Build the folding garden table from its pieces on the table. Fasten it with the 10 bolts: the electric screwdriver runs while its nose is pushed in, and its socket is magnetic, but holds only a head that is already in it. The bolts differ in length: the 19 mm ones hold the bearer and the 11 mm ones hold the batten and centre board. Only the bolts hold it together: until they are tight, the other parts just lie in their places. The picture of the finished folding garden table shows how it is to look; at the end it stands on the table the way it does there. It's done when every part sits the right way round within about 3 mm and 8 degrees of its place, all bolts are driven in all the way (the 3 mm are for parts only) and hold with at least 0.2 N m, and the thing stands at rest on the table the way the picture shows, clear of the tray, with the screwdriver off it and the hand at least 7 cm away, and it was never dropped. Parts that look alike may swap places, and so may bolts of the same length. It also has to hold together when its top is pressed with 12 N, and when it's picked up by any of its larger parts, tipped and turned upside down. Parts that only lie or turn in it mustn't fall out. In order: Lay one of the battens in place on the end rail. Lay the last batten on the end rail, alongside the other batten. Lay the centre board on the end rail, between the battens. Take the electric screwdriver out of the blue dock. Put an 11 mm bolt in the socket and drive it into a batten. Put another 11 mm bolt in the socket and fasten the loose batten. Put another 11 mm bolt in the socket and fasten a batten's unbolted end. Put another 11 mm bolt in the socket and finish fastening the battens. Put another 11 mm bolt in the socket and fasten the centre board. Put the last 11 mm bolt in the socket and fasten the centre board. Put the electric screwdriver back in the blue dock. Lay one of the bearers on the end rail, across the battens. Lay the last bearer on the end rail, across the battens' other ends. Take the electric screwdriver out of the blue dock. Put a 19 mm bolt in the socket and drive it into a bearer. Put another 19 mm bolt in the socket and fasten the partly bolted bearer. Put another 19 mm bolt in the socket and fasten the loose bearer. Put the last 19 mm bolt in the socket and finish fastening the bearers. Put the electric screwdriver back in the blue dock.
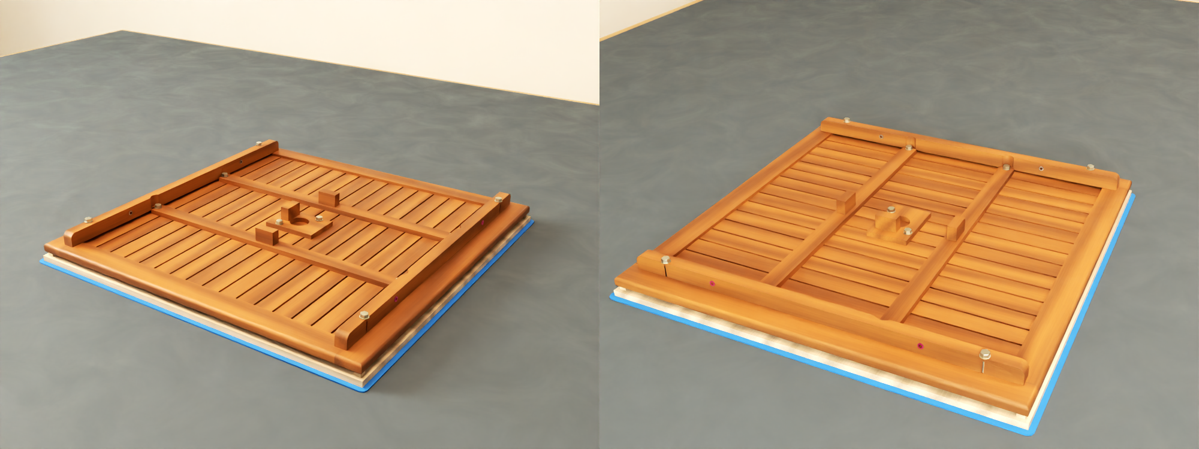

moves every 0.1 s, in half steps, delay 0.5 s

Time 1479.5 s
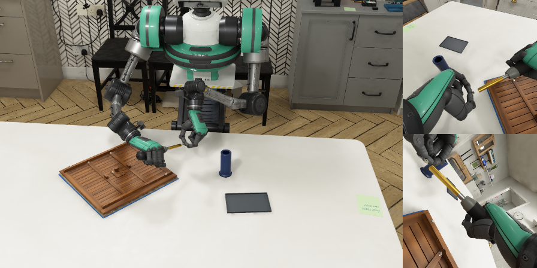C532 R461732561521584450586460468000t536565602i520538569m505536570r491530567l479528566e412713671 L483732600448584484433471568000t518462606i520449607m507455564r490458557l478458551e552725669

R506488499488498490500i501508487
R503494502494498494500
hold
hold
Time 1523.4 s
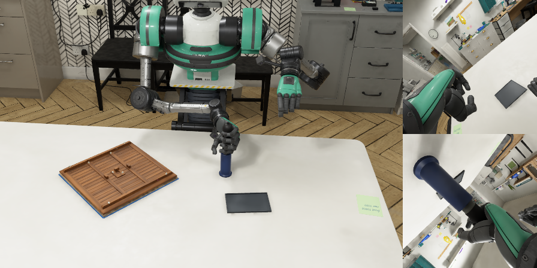C532 R514717572456502410589518457000t532533624i521550615m505546602r491534588l478531575e441717665 L563684570495596473518528594004t517467607i518439608m506457574r490460566l479461559e611690664

hold
R499500502
R501500506
R504500512
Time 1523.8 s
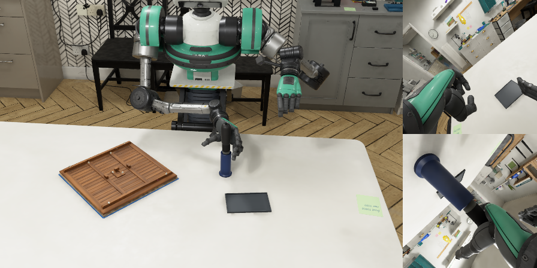C532 R514717572456501410588518457096t515487622i521605624m504603626r488601623l472601604e441717665 L563684570495596473518528594004t517467607i518439608m506457574r490460566l479461559e611690664

R511500524
R516498534
R523498546
R526500555
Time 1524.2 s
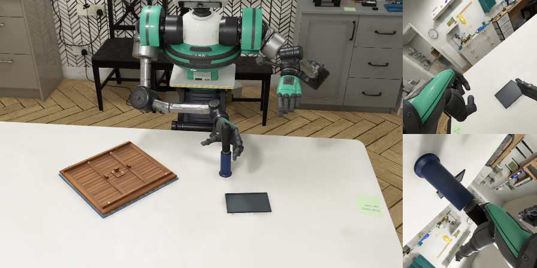C532 R514717572456501410588518457096t515487623i521606624m504606626r488607622l472604602e441717665 L563684569495596473518528594004t517467607i518439608m506457574r490460566l479461559e611690664

R531500563
R530500567e516510520
R531498566
R529498559
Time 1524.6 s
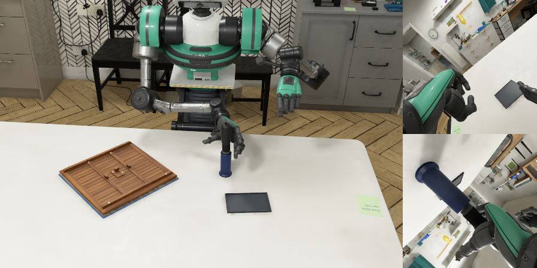C532 R516717576456501410589518457096t515488623i521606624m504606626r488607622l472605602e441718666 L563684569495596473518528594004t517467607i518439608m506457574r490460566l479461559e611690664

R521500545
R515500529
hold
R502500504
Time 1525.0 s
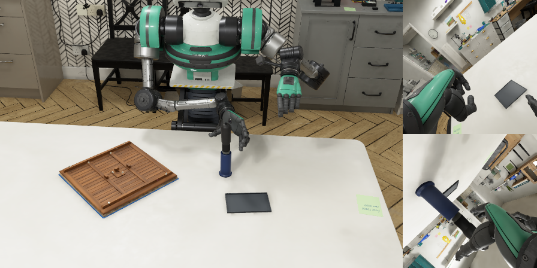C532 R522717588456501410589518457096t515488623i521606624m504606626r488607622l472605602e444721671 L563684569495596473518528594004t517467607i518439608m506457574r490460566l479461559e611690664

hold
hold
hold
hold
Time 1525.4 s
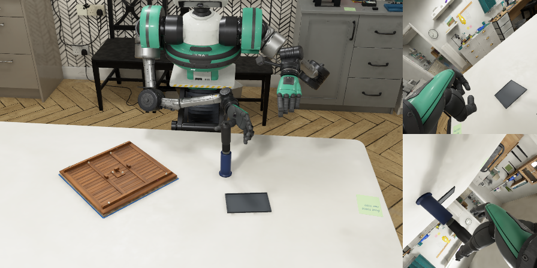C532 R526717597456501410589518457096t515488623i521606624m504606626r488607622l472605602e447723674 L563684570495596473518528594004t517467607i518439608m506457574r490460566l479461559e611690664

hold
hold
hold
hold
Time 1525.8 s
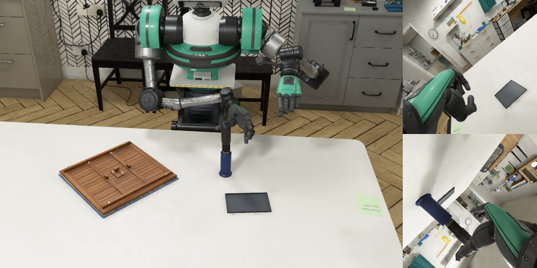C532 R526717598456501410589518457096t515488623i521606624m504606626r488607622l472605602e447723674 L563684569495596473518528594004t517467607i518439608m506457574r490460566l479461559e611690664

hold
hold
hold
hold
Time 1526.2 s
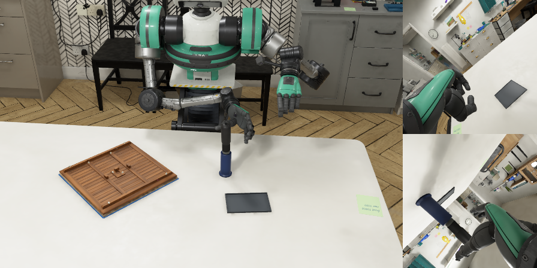C532 R526717598456501410589518457096t515488623i521606624m504606626r488607622l472605602e447723674 L563684569495596473518528594004t517467607i518439608m506457574r490460566l479461559e611690664

hold
hold
hold
hold
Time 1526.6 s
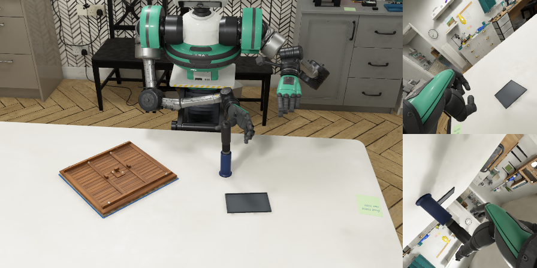C532 R526717598456501410589518457096t515488623i521606624m504606626r488607622l472605602e447723674 L563684569495596473518528594004t517467607i518439608m506457574r490460566l479461559e611690664

done
